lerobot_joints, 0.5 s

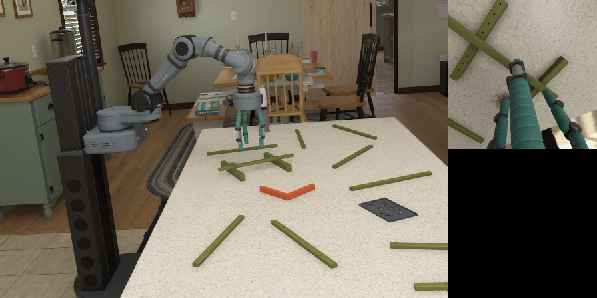R joints 10 7 37 79 -21 75 -56, 618 -158 106, -1 0 -100, 30 -95 0, 77. Torso joints 652. Base. Camera 721 -2073 631, -10 96 -27, 99 8 -8
{"j1.pos": 10.3, "j2.pos": 7.4, "j3.pos": 37.5, "j4.pos": 79.5, "j5.pos": -21.2, "j6.pos": 75.1, "j7.pos": -55.7, "grip.pos": 60, "t1.pos": 652.3, "forward.pos": 0.0, "left.pos": 0.0, "turn_left.pos": 0.0}

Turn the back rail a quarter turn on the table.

{"j1.pos": 10.9, "j2.pos": 4.8, "j3.pos": 41.8, "j4.pos": 73.0, "j5.pos": -21.8, "j6.pos": 77.1, "j7.pos": -62.6, "grip.pos": 39, "t1.pos": 652.3, "forward.pos": 0.0, "left.pos": 0.0, "turn_left.pos": 0.0}
